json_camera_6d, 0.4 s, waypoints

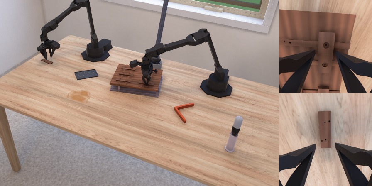R -654 -258 2067, -4 81 59, 52 -48 70, 43. L 47 -70 1817, -3 81 59, -19 57 -80, 44. Camera 1085, 4 -81 -59
{"right": {"position": [-0.654, -0.258, 2.067], "rotation": [-0.852, -0.336, 0.402, 0.522, -0.485, 0.702], "gripper": 0.043}, "left": {"position": [0.047, -0.070, 1.817], "rotation": [0.981, 0.139, -0.133, -0.190, 0.573, -0.798], "gripper": 0.044}}

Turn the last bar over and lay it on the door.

{"right": {"position": [-0.655, -0.239, 2.081], "rotation": [-0.844, -0.341, 0.414, 0.535, -0.484, 0.693], "gripper": 0.043}, "left": {"position": [0.043, -0.093, 1.803], "rotation": [0.988, 0.125, -0.088, -0.149, 0.641, -0.753], "gripper": 0.044}}
